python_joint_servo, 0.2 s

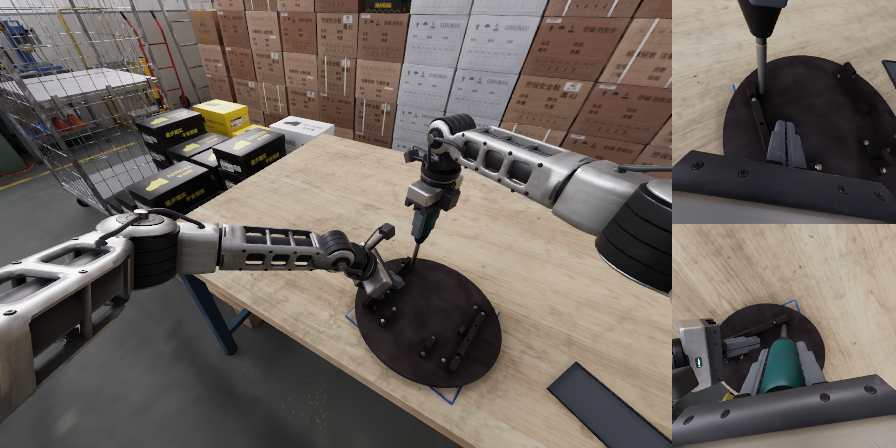R joints 85 8 -88 45 -95 87 -12, 591 -88 165, 1 1 -100, 75 -66 1, 36. L joints 67 21 -98 78 -109 25 -1, 524 -50 50, 34 -63 -70, -88 -47 -1, 0. Torso joints 420. Base. Head 11 40. Camera 122 16 543, 75 15 -64, 19 -98 0
right.servo_j([1.477, 0.143, -1.528, 0.780, -1.661, 1.516, -0.216])
right.gripper.move(0.036)
left.servo_j([1.165, 0.363, -1.711, 1.357, -1.894, 0.429, -0.010])
left.gripper.move(0.000)
torso.move(0.420)
base.move(0.000, 0.000, 0.000)
head.move(0.191, 0.698)

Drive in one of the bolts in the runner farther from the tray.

right.servo_j([1.470, 0.138, -1.530, 0.768, -1.661, 1.511, -0.223])
right.gripper.move(0.026)
left.servo_j([1.163, 0.358, -1.714, 1.348, -1.884, 0.433, -0.018])
left.gripper.move(0.005)
